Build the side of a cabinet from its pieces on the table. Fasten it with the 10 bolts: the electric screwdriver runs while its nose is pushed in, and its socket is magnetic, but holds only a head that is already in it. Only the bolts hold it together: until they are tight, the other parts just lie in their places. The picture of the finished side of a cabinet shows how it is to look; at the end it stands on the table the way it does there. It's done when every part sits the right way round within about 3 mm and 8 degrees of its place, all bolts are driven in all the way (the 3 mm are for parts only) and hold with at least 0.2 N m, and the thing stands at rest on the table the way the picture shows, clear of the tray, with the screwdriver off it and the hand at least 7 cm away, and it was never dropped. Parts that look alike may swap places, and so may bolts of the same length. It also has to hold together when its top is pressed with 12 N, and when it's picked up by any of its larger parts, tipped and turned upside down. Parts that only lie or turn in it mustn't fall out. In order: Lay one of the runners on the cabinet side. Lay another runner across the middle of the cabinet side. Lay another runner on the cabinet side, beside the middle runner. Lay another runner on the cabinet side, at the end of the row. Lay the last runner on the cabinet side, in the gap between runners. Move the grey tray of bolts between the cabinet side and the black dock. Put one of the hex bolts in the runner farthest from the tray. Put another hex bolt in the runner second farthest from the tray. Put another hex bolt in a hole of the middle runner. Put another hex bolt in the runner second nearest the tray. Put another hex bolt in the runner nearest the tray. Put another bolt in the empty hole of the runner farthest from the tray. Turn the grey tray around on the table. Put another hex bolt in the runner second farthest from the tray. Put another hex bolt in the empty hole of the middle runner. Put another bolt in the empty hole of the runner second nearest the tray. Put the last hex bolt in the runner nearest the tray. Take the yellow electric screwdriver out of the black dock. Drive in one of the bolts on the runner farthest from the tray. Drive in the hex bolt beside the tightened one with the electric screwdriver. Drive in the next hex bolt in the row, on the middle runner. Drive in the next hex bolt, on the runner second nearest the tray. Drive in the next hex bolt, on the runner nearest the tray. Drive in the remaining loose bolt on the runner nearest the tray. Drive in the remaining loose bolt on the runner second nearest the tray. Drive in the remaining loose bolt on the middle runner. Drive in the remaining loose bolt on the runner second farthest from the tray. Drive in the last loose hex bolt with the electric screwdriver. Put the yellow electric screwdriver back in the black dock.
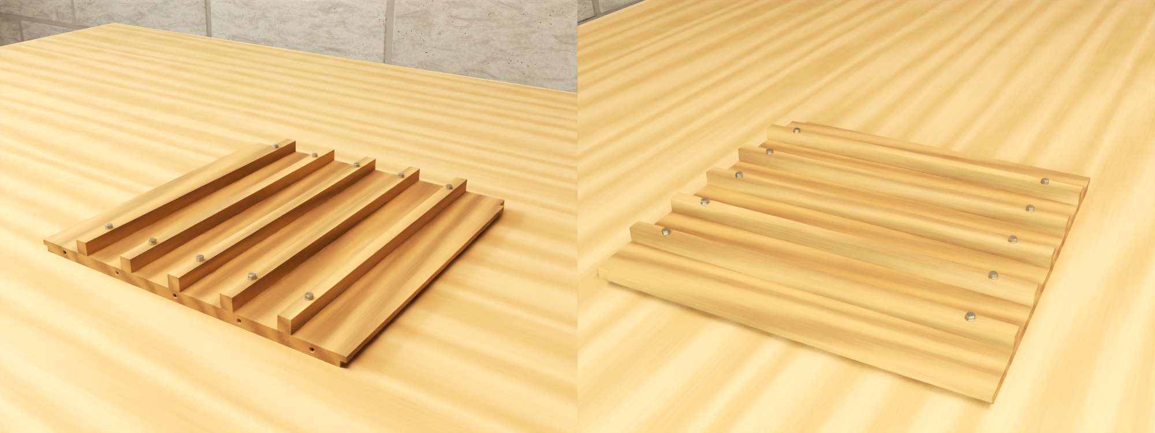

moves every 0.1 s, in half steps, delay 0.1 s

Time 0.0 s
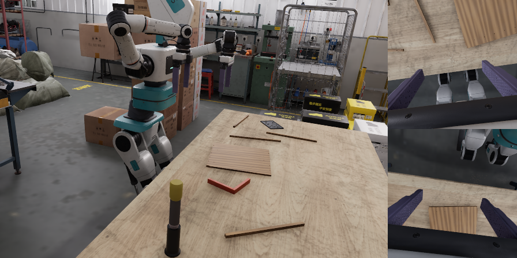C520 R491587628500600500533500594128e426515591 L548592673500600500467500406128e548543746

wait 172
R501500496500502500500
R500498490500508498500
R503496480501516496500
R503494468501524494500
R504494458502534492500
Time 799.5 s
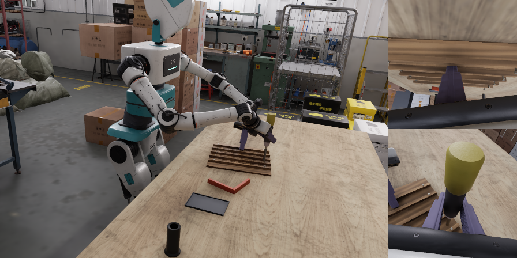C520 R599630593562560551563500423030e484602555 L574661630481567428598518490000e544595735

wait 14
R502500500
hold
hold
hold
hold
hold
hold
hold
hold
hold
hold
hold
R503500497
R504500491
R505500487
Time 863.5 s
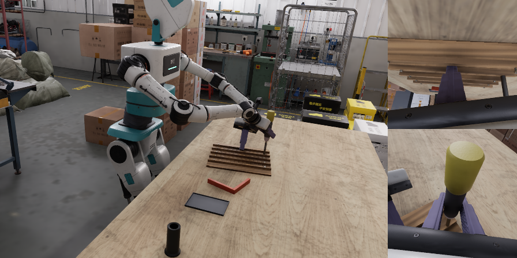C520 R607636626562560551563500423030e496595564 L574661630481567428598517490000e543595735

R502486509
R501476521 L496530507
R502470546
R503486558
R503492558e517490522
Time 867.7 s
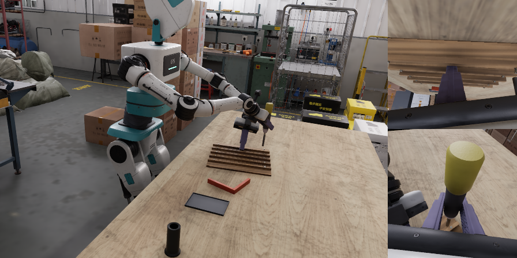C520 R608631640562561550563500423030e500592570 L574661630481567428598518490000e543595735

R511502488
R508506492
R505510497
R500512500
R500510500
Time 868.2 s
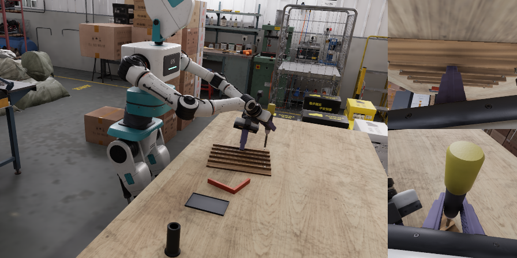C520 R610631637562561550563500423030e501592570 L574661630481567428598518490000e543595735

hold
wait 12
R502502499
R500502498
hold
R500502498
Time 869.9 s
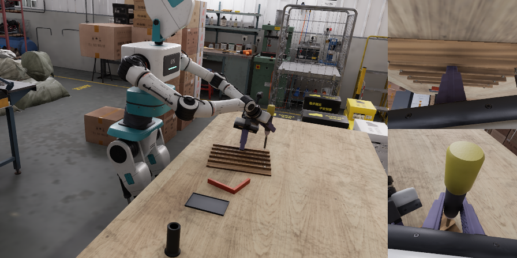C520 R609633638562561550563500423030e501592570 L574661630481567428598518490000e543595735

hold
hold
hold
hold
hold
hold
hold
hold
hold
hold
hold
hold
hold
hold
hold
R502502500
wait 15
R502502499
R502504499
hold
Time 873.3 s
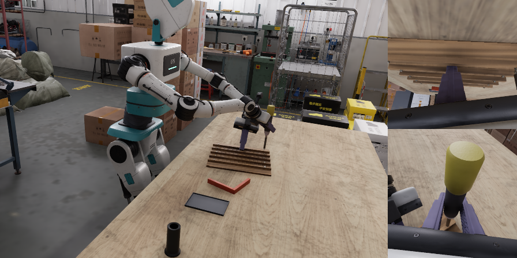C520 R609633637562561550563500423030e500592570 L574661630481567428598518490000e543595735

R502504500
R502506500
hold
hold
R500506498
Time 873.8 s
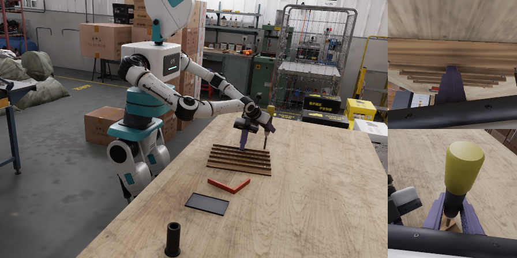C520 R609633638562560550563500423030e500593571 L574661630481567428598518490000e543595735

R500508498
R502510499
hold
R502510499
hold
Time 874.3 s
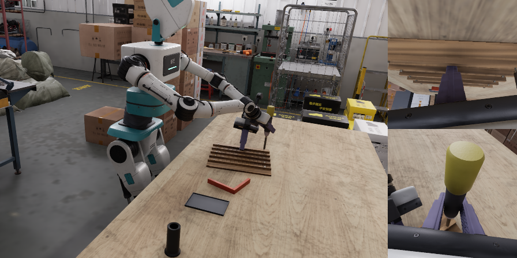C520 R609634638562560550563500423030e500593571 L574661630481567428598517490000e543595735

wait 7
R502512499
R502514499
R502516499
hold
hold
R502514499
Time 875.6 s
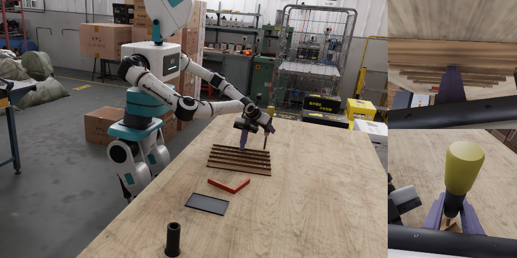C520 R609634638562560551563500423030e500593571 L574661630481567428598517490000e543595735

hold
hold
hold
R502514499
hold
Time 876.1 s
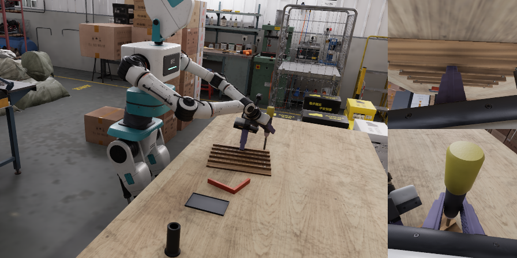C520 R609635638562560550563500423030e500593571 L574661630481567428598517490000e543595735

R502514499
R502516499
R502518499
hold
R502516499
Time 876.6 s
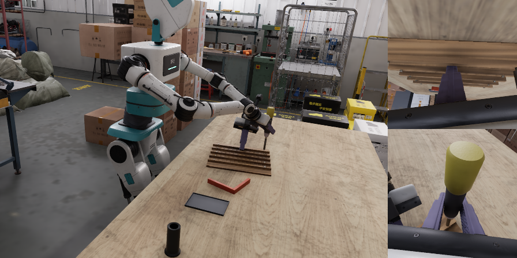C520 R609635638562560551563500423030e500593571 L574661630481567428598517490000e543595735

L496532507
hold
R502516499
hold
hold
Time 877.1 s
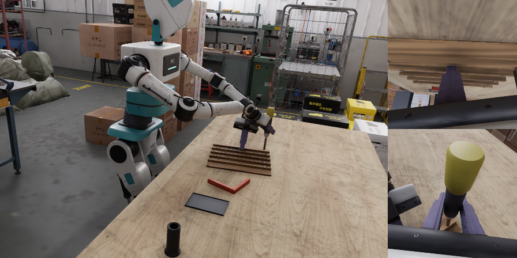C520 R609636638562560551563500423030e500594571 L574661630481567428598517490000e543595735

R502518499
hold
hold
R502518499
hold
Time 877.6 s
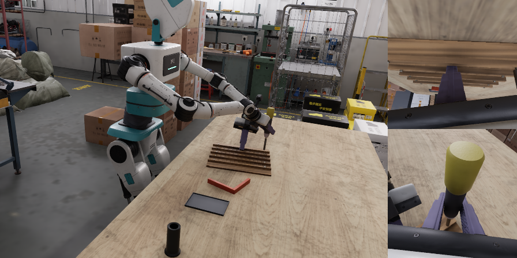C520 R609636638562560551563500423030e500594571 L574661630481567428598517490000e543595735

R502520499
hold
hold
hold
R502520499
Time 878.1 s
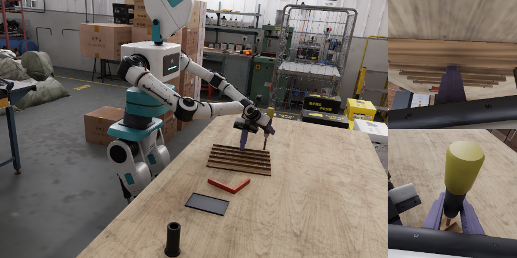C520 R609636638562560551563500423030e500594571 L574661630481567428598517490000e543595735

hold
hold
R502520499
hold
hold
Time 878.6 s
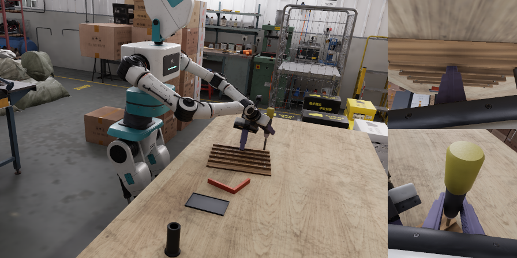C520 R609636638562560551563500423030e500594571 L574661630481567428598517490000e543595735

R502520499
hold
hold
R502520499
hold
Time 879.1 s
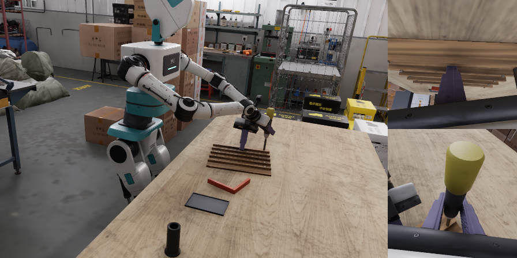C520 R609636638562560551563500423030e500594572 L574661630481567428598517490000e543595735

hold
R502520499
hold
R502520499
hold
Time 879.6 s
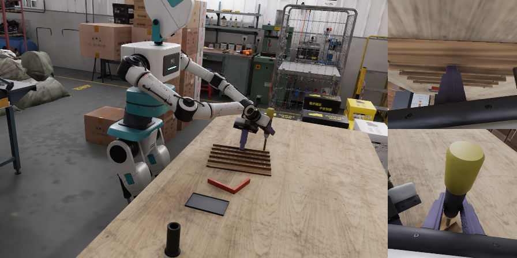C520 R609637638562560551563500423030e500594572 L574661630481567428598517490000e543595735

R502520499
hold
R502522499
hold
hold
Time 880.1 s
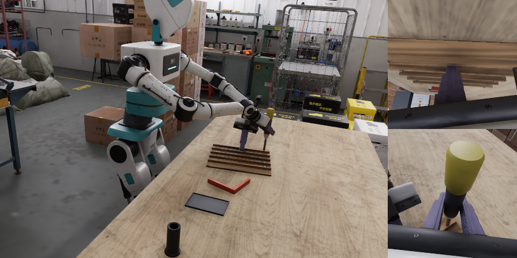C520 R609637638562560551563500423030e500594572 L574661630481567428598517490000e543595735

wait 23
R502520499
hold
hold
hold
hold
hold
hold
hold
hold
hold
hold
hold
hold
hold
hold
hold
hold
hold
hold
hold
R502516499
R500508498
R500498498
